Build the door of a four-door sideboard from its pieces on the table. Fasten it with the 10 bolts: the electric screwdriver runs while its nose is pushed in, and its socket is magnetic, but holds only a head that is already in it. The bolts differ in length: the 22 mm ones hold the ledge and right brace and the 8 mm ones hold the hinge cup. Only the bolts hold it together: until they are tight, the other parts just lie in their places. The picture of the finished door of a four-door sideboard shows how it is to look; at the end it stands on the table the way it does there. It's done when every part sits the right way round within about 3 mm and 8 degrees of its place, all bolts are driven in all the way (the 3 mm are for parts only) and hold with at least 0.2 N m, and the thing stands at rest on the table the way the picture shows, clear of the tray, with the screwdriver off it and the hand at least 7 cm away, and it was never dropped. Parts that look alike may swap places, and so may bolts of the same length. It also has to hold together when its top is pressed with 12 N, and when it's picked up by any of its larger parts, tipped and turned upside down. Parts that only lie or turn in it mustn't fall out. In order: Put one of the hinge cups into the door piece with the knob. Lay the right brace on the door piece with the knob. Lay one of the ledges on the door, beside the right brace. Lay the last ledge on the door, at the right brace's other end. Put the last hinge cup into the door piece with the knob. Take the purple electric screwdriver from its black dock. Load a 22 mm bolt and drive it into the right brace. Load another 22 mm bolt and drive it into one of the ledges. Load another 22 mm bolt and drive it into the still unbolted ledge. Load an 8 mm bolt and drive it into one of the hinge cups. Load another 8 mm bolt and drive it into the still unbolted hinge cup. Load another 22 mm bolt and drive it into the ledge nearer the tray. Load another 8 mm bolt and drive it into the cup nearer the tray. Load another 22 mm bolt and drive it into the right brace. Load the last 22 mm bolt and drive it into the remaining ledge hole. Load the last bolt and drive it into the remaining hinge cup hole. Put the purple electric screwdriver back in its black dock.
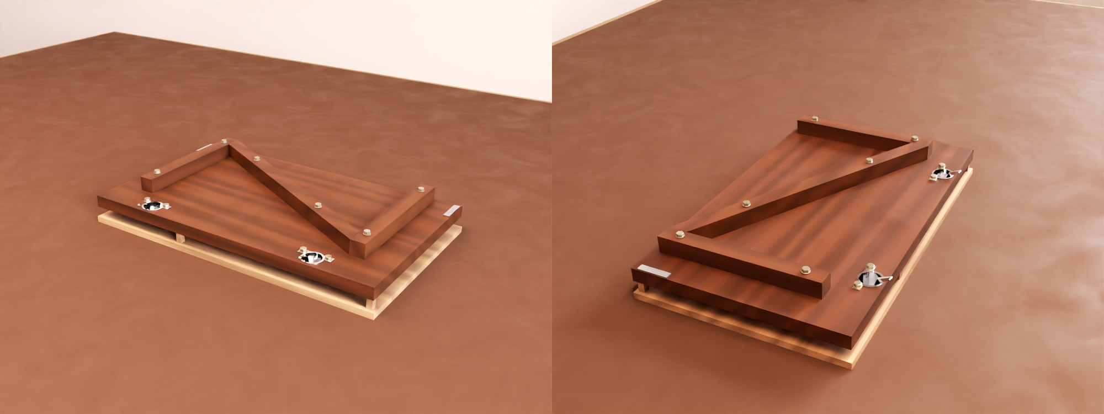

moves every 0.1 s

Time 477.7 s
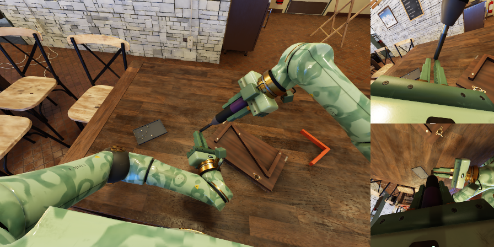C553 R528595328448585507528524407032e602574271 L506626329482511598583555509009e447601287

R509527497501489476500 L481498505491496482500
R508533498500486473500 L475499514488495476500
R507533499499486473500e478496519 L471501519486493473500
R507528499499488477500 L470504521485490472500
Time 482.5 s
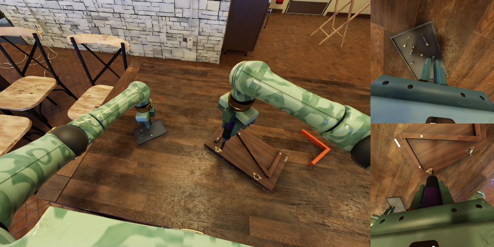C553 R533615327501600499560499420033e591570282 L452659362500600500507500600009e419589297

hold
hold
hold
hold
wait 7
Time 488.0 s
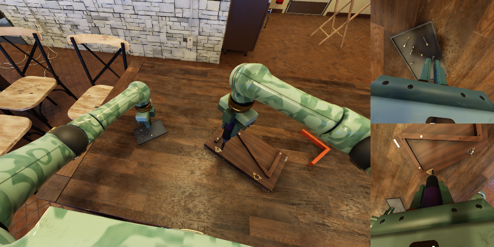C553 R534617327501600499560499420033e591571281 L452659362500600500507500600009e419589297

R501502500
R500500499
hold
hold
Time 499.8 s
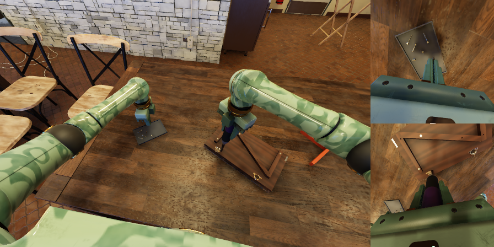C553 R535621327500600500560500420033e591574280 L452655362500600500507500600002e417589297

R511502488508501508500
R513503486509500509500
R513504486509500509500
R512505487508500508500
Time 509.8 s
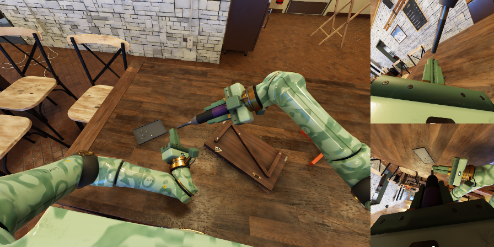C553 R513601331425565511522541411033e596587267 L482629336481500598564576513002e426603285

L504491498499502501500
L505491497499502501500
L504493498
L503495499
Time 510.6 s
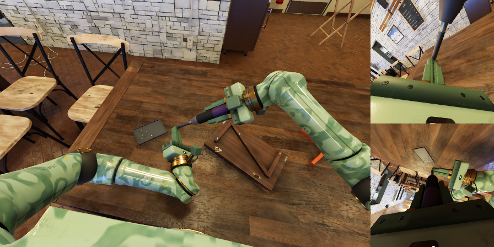C553 R514600331425565511522541411033e596587267 L484626335484504599564577507002e426601286

L502498498497504501500
L502498499500501500500
L502497499504498499500
L502497499506496499500
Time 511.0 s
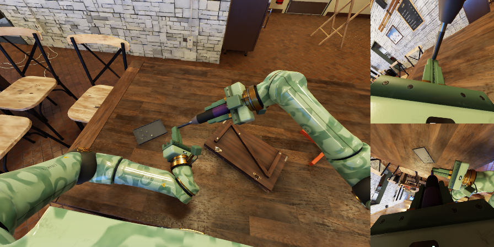C553 R514600331425565511522541411033e596586267 L485625335483503599564577509002e425601287

L502498498507495498500
L502499498506496499500
L501499499500501500500
L500500499496504501500
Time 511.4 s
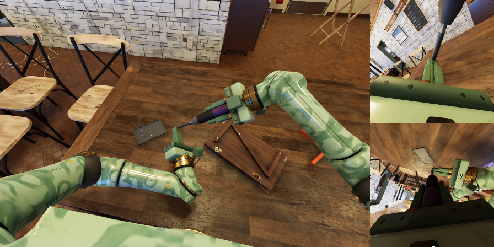C553 R514600331425565511522541411033e596586267 L485625335481500598564576513002e428603285

hold
hold
hold
hold
L500499499
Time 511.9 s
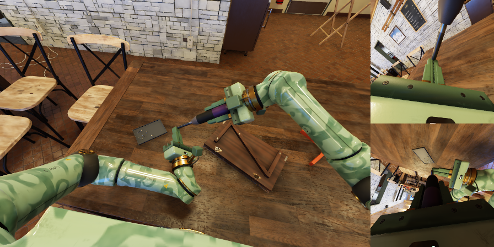C553 R514600331425565511522541411033e596586267 L485626335482501598564576511002e427602285

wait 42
L500500499500500500518
hold
hold
hold
hold
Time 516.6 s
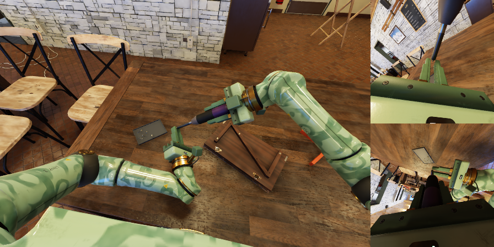C553 R513601331425565511522541411033e596587267 L485626335482501598564576511020e427602285

R500499499
R501498499 L500499498
R504496498500500500500 L501499495
R508493496500500498500 L501500492499500499489
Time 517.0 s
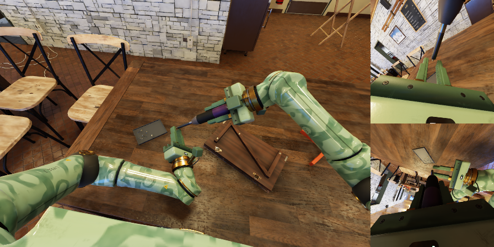C553 R514600330425565511522541411033e597586267 L485625334482501598564576511020e427603285

R515489492500499495500 L499502490497500495500
R523487487500498491500 L495506492495499489500
R530488483500497486500 L490511498491498482500e488500497
R535491479500496483500 L485515504487496476500
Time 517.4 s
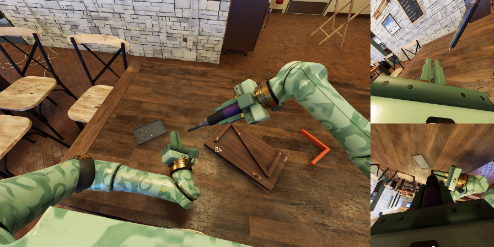C553 R523596326434575510530537412033e604579266 L483629331482512598575566506007e424604283

R539498477500496481500 L482516508484494473500
R542505475499496480500 L482517509483492472500
R544511474499495480500 L482517510483490472500
R543516475499495480500 L481517510483489473500e477492501
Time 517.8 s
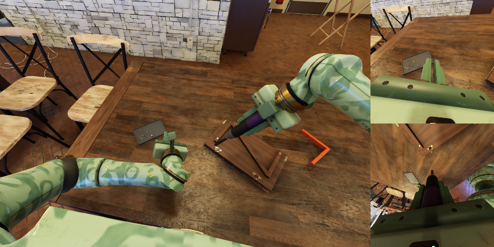C553 R541598315458591506545526414033e614568262 L476637335482543589595531504007e414602282

R540521476498495479500 L481518509483487474500
R537525478497495479500 L481517509483484475500
R534528482497495480500 L481517510482482476500
R529527485497495482500 L481516510482481477500
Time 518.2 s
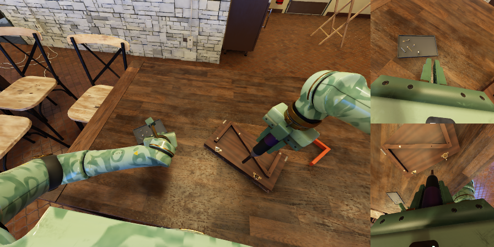C553 R557609306487599501556508418033e619565257 L469644339486570570597496524007e406599281

R520520489498497487500 L481516509482480479500
R512512492499498492500 L480516508481479481500e491492503
R505505495 L480515508481477483500
L481514508481476485500
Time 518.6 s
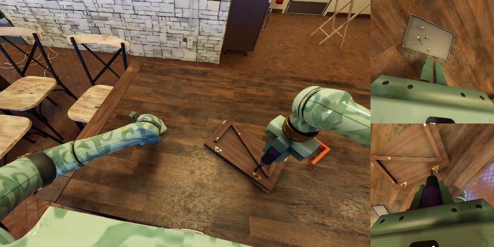C553 R563615303500600499559499420033e619566256 L461651343491589544580481556007e402596282

L481514508480476487500
L481513508480475489500
L483512507481476491500
L486510506483479493500
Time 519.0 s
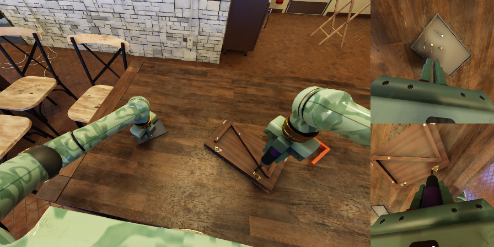C553 R563615303500600499559499420033e619566256 L454657346497599513551490586007e405595285

L490506505488485496500
L494503502493491498500
L497501501
L499500500499499500500
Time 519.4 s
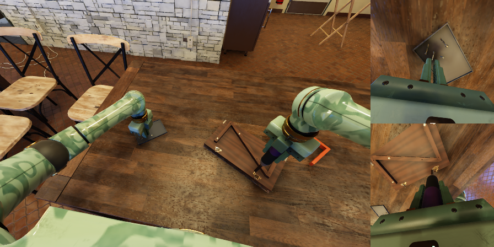C553 R563615303500600499559499420033e619566256 L450659348500600500536500593007e407593288

hold
hold
hold
hold
hold
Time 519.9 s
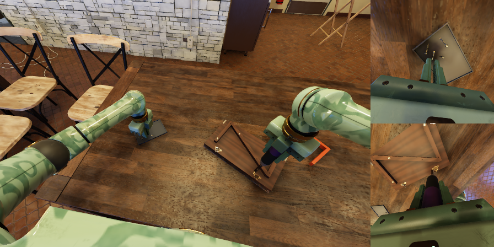C553 R563615303500600499559499420033e619566256 L451659348500600500536500593007e408593288

hold
hold
hold
hold
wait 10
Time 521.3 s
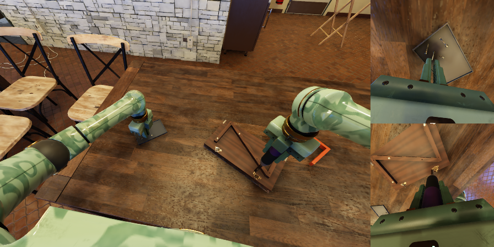C553 R563615303500600499559499420033e619566256 L451659348500600500536500593007e408593288

hold
hold
hold
hold
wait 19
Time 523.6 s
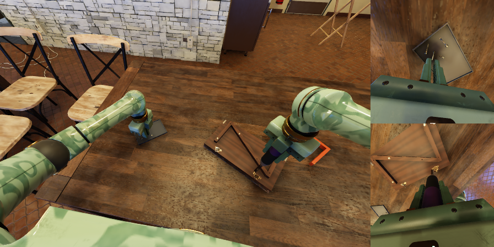C553 R563615303500600499559499420033e619566256 L451659348500600500536500593007e408593288

hold
hold
hold
hold
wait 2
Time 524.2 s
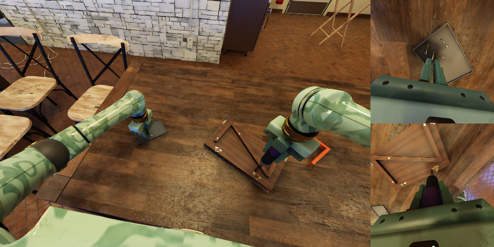C553 R563615303500600499559499420033e619566256 L451659348500600500536500593007e408593288

hold
hold
hold
hold
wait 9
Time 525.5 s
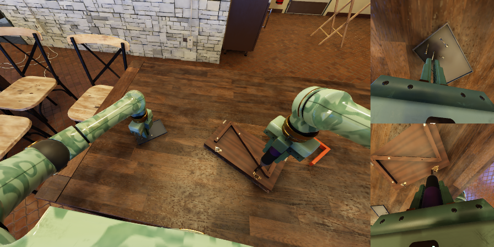C553 R563615303500600499559499420033e619566256 L451659348500600500536500593007e408593288

hold
hold
hold
hold
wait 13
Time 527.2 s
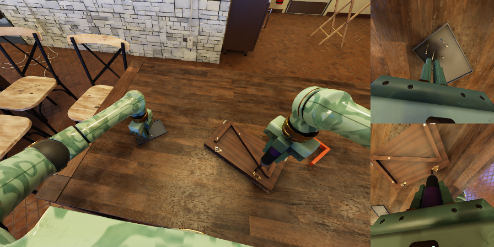C553 R563615303500600499559499420033e619566256 L451659348500600500536500593007e408593288

hold
hold
hold
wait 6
R501500500
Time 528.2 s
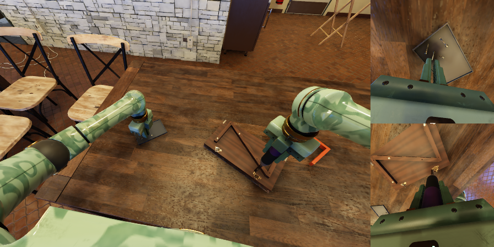C553 R563615303500600499559499420033e619566256 L451659348500600500536500593007e408593288

R502502499
R503504498
R503505498
R502505499
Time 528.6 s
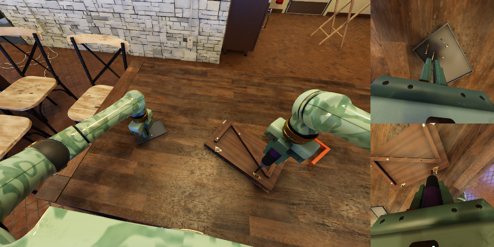C553 R564617303500600499560499420033e620567254 L451659348500600500536500593007e408593288

R500503499
hold
R500499499
hold
hold
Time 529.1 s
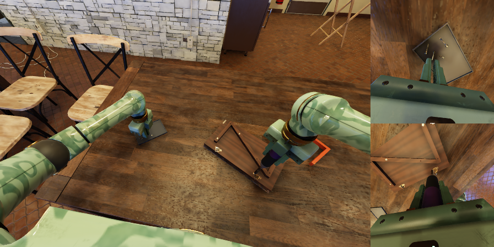C553 R564619302500600499560499420033e620567254 L451659348500600500536500593007e408593288

hold
hold
R499501500
R498503501
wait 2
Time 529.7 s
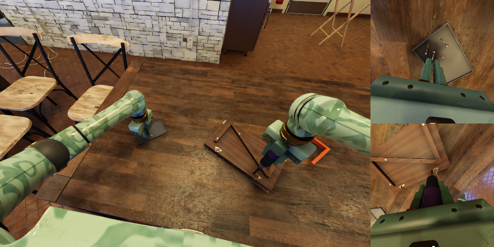C553 R564620303501600499559499420033e619568254 L451659347500600500536500593007e408593288

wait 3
R500499500
R500500500
R501500499
R501500499
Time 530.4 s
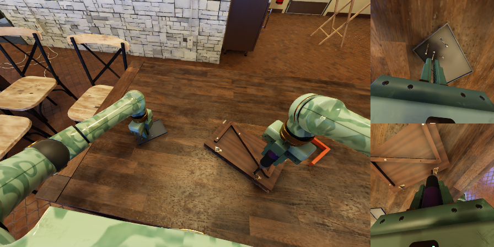C553 R564620303500600499559499420033e619568254 L451659348500600500536500593007e408593288

Re499504499
hold
hold
hold
hold
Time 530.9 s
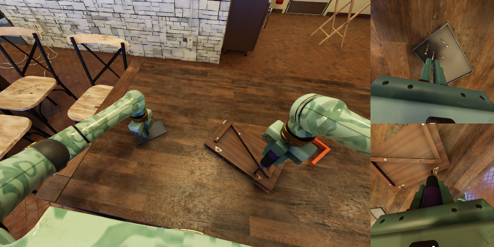C553 R564620303500600499559499420033e619569254 L451659347500600500536500593007e407593288

hold
R500502499
R500503499
hold
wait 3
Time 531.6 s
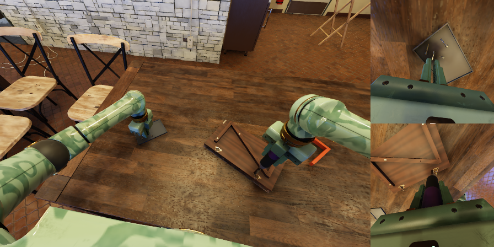C553 R564620302500600499559499420033e619569254 L451659347500600500536500593007e408593288

R500502500
R500503500
R500504500 L499501500
L499502500500499500500
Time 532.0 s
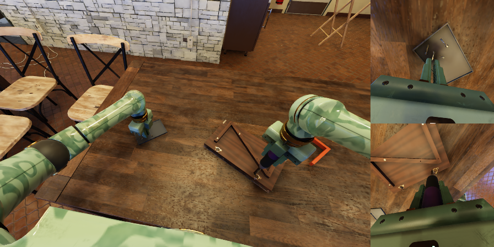C553 R564621303500600499559499420033e619570254 L451659348500600500536500593007e408593288

L500503501
R500503499 L500504501501499500500
R500504499 L500505501
L500505500
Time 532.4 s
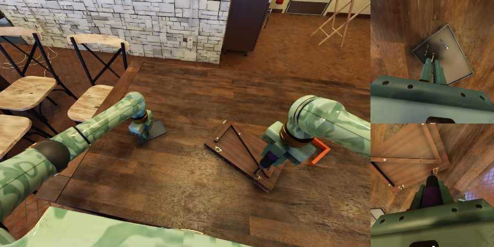C553 R564621303500600499559499420033e619570254 L450661348500600501535499594007e408594288

L501504499
R501503500 L500504499
R501504500 L500504500
L500503500
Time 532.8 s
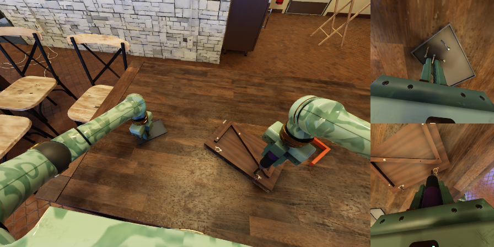C553 R564621303500600499559499420033e619570253 L450663348500600501535499594007e409595288

L500502500
L500500500
hold
hold
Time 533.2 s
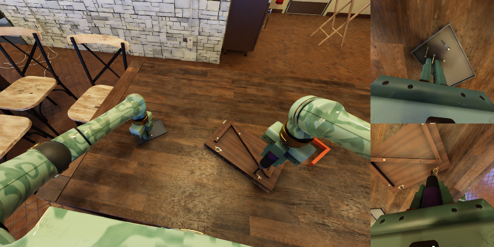C553 R564621303500600499559499420033e619570253 L450663348500600501535499594007e409595288

hold
hold
hold
R500504500
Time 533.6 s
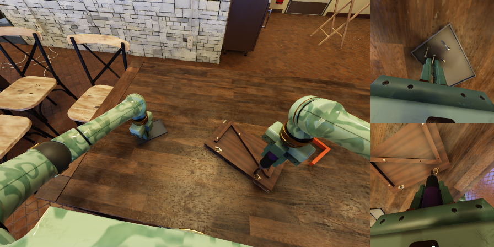C553 R564621303500600499559499420033e619570253 L450663348500600501535499594007e409595288

hold
hold
hold
hold
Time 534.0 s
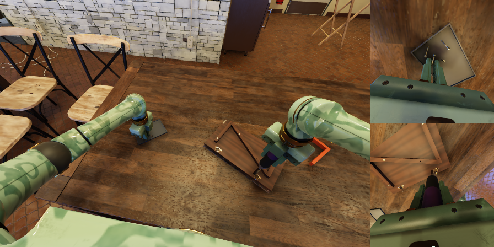C553 R564622303500600499559499420033e619570254 L450663348500600501535499594007e408595288

R500504499
hold
hold
hold
